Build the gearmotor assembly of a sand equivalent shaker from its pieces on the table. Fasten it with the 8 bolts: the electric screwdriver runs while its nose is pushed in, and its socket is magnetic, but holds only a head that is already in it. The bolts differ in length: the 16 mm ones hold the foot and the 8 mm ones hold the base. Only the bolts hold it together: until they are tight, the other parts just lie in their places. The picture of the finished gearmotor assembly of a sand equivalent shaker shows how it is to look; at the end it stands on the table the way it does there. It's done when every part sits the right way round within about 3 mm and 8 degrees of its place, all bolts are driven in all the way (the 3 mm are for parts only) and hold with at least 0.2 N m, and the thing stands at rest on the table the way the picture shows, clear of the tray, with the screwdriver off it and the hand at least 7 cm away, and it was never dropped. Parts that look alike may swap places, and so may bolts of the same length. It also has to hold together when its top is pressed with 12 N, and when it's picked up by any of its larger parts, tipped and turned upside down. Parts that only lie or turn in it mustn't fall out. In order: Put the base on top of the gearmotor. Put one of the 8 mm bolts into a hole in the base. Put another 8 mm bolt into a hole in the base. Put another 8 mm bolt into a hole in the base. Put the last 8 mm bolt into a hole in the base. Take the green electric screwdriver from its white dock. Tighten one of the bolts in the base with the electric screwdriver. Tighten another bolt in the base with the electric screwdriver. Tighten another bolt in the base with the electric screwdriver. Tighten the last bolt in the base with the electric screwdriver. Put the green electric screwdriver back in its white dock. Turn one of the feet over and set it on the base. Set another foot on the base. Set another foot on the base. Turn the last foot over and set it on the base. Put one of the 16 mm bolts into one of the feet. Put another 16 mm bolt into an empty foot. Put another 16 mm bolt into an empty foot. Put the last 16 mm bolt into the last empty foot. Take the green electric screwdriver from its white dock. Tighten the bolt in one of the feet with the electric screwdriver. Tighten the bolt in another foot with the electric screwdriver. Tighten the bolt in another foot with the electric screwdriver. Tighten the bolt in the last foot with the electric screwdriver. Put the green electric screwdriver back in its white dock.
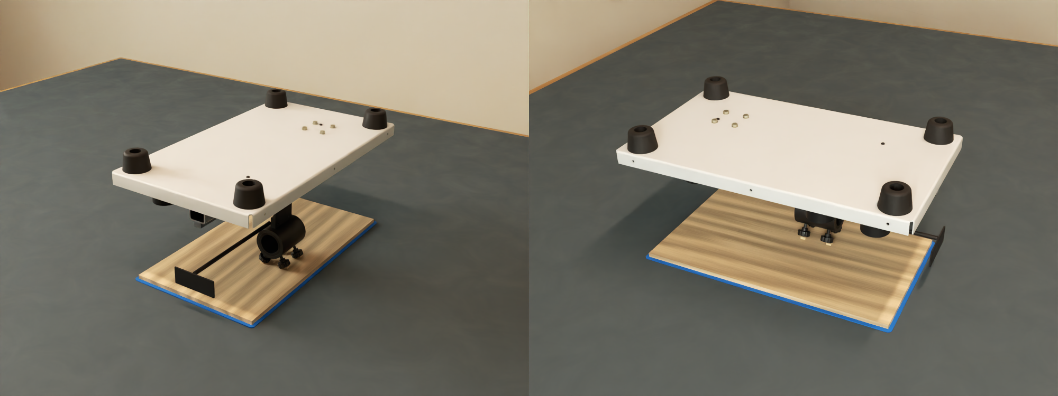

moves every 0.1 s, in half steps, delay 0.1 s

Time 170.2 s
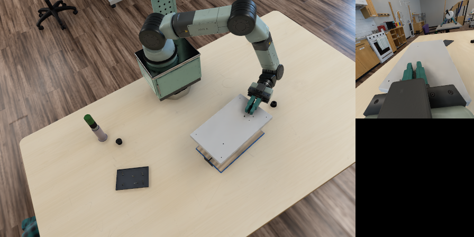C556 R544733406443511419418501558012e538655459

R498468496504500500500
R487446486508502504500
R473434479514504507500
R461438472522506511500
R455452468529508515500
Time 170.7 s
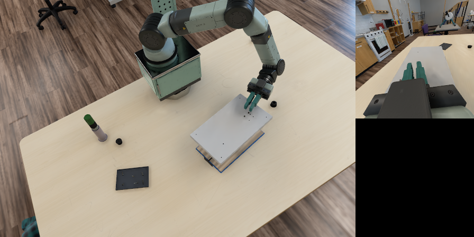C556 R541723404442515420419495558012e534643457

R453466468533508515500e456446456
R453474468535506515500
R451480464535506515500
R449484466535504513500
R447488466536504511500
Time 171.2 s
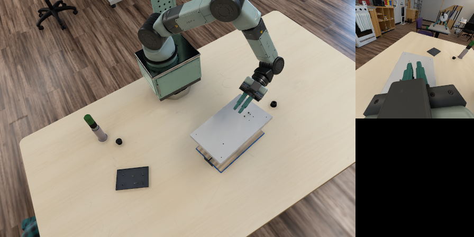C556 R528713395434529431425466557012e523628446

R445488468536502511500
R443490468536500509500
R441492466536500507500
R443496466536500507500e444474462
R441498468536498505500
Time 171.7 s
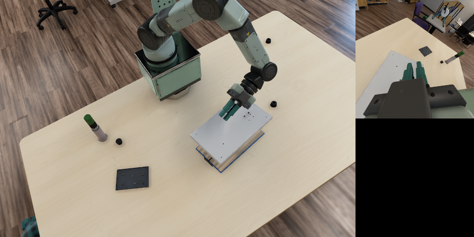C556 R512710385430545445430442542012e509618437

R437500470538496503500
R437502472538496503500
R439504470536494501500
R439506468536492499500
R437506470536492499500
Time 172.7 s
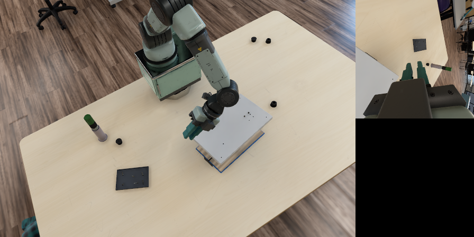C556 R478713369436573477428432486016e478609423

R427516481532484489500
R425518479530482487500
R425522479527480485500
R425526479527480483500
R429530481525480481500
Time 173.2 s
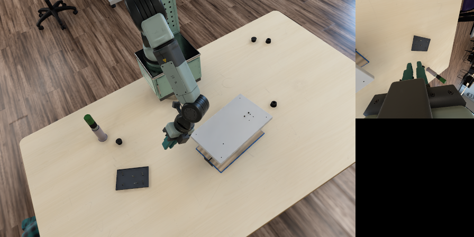C556 R457718363448585491426450456013e460609418

R427534481523478481500e419520481
R429534481519476479500
R427538481517476477500
R429544483515474477500
R435552487513472477500
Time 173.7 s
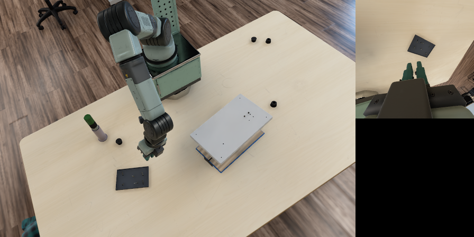C556 R438727358466594500430476432013e439615413

R438558490509472476500
R442564492507472476500
R448572492503472476500
R458578492501472478500e418570497
R464586497499476480500
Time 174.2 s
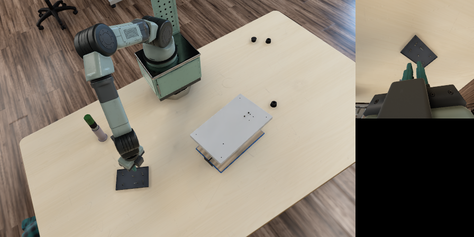C556 R421744355488599503448496415013e416628410

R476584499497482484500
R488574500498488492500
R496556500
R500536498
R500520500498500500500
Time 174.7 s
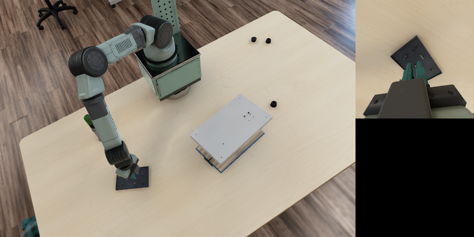C556 R416764354499600501461501408013e404645408

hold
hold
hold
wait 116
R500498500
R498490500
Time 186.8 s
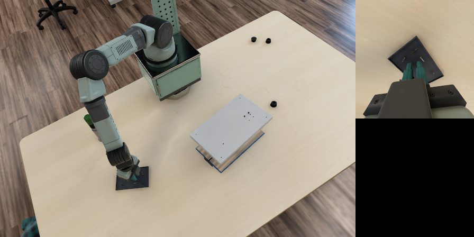C556 R416767354499600500461500408013e404647407

R490484502500504500500
R472484505500510500500
R460492508500514498500
R464502505500514498500
R478512501500508500500
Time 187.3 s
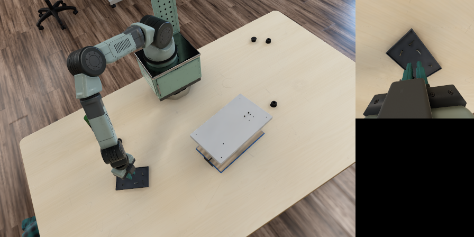C556 R410764355500600500455500411013e402645410

R490516500
R498512500500502500500
R500506500
hold
hold
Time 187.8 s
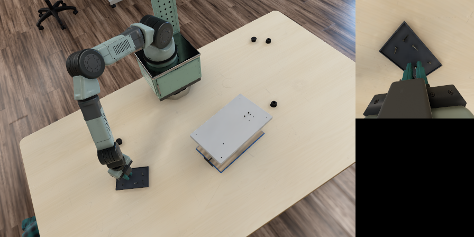C556 R407767356500600501451500413013e400647410

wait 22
R502502500
R502506500500502500500
R500508500
R500508500
R500510500
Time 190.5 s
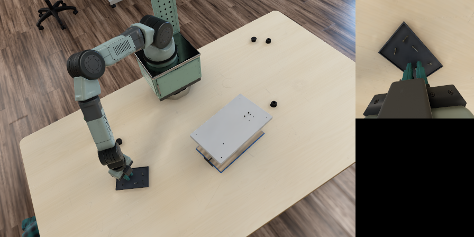C556 R408768355500600501450500413013e401648409

R500512500
R498508500
R498504500
R498502500
R500502500500500500487
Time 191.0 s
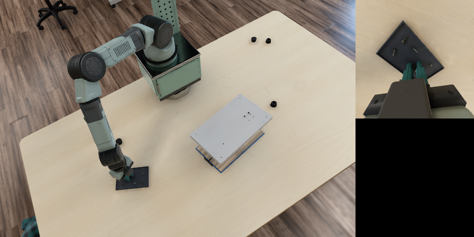C556 R408770356500600501450501413013e401650408

hold
hold
hold
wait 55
R500496500
R500486500
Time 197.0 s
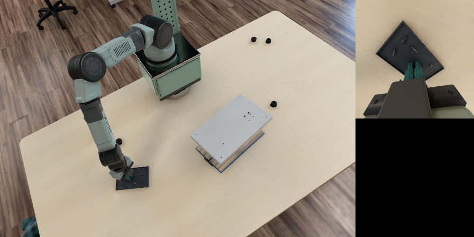C556 R408770355500600501450501413006e401650408

R502468498500500502500e498478510
R508444498500504504500
R520426499502508506500
R538422503502516512500
R554426506501524518500
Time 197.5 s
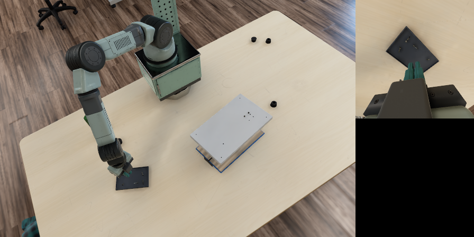C556 R411756355496600501446499416006e403641411

R564434503499528520500
R570438501497530522500
R572446503495528522500
R572454505493526522500
R574458507489528522500e590466502
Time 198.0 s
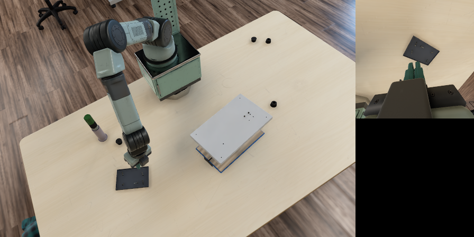C556 R429740356477597501428484432006e427623409

R576462509485528523500
R576466511483526521500
R575468513481524519500
R575470513479524517500
R575474515477522517500
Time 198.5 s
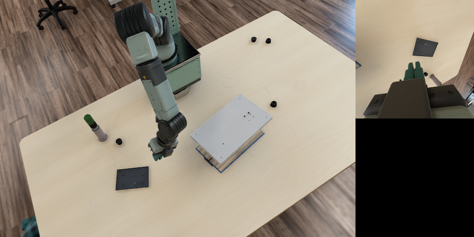C556 R449730359458591494420460456006e452615411

R575478517475520515500
R573478519472520513500e569492521
R573478519470520511500
R575480519470518511500
R577480519468516509500
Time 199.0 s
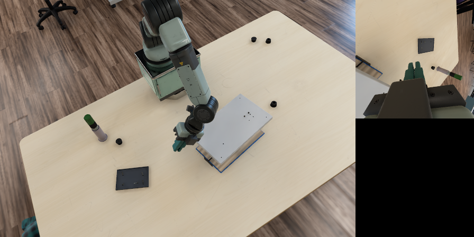C556 R469723364445581481420442484006e473612417

R575482519468516507500
R573484523466514505500
R569488523466514503500
R567490525466512501500e553510526
R567490525464510501500
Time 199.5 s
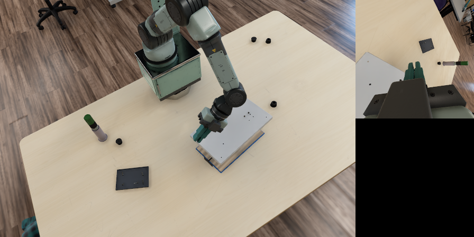C556 R489719370437570466423437515006e491613426

R565490525464510499500
R563492528464508497500
R565494527464506495500
R565496529464506493500
R563498528466506493500
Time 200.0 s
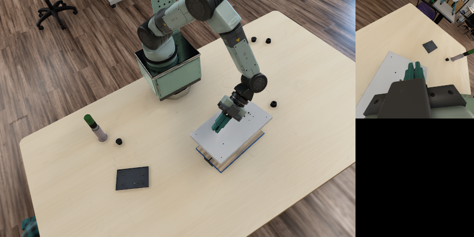C556 R507717378435556449424449540006e505617435

R563498528464504491500
R561500528464502491500
R563502532466500489500e543528532
R561506530467500487500
R559510530467500485500
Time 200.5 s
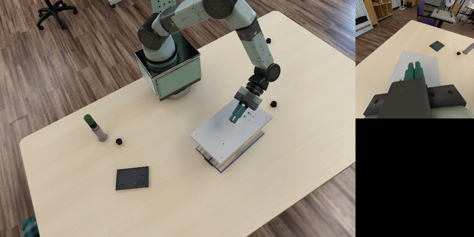C556 R524717386438543434422473556006e519624445

R559514530465498485500
R557520530467498485500
R557536536473496487500
R547544532480496491500
R531544523488498494500
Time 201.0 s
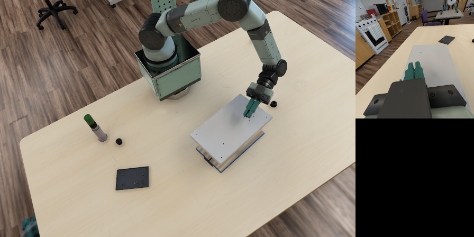C556 R541725396444529422419501558006e533639457

R512536510496500496500
R504526504
R500516500
hold
hold
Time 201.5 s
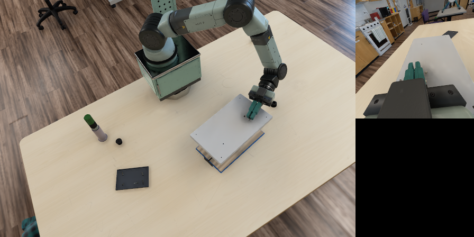C556 R543731397445528422419504558006e535644458

hold
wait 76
R500504500
R498508502
R498510502
R498510502
